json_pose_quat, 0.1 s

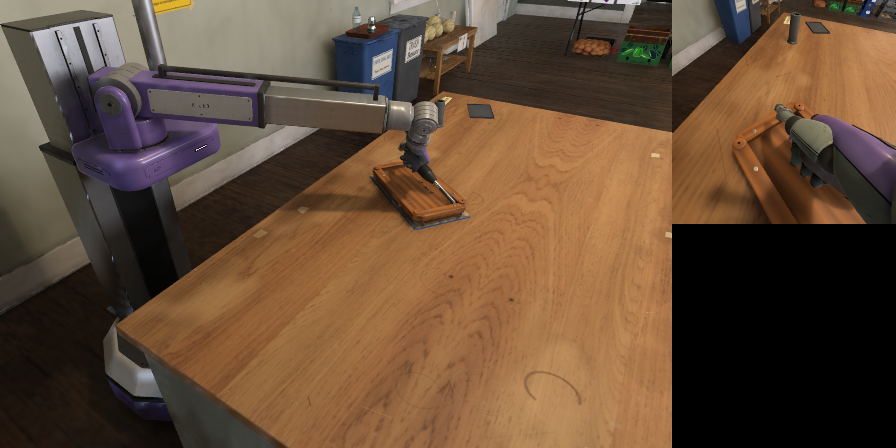R 605 450 62, -46 -25 -85, 10 94 -33, 0, tips 66 95 79, 22 36 72, 5 35 75, -11 33 75, -28 44 78. Base. Camera 1123 -619 698, -47 67 -58, 83 56 -2
{"arm": {"position": [0.605, 0.450, 0.062], "rotation": [0.226, -0.088, -0.958, 0.151], "gripper": 0.000, "thumb": [0.066, 0.095, 0.079], "index": [0.022, 0.036, 0.072], "middle": [0.005, 0.035, 0.075], "ring": [-0.011, 0.033, 0.075], "little": [-0.028, 0.044, 0.078]}, "base": [0.000, 0.000, 0.000]}

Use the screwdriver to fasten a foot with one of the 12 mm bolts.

{"arm": {"position": [0.605, 0.451, 0.063], "rotation": [0.224, -0.088, -0.959, 0.151], "thumb": [0.065, 0.095, 0.079], "index": [0.022, 0.036, 0.068], "middle": [0.005, 0.035, 0.070], "ring": [-0.011, 0.032, 0.070], "little": [-0.028, 0.044, 0.076]}}
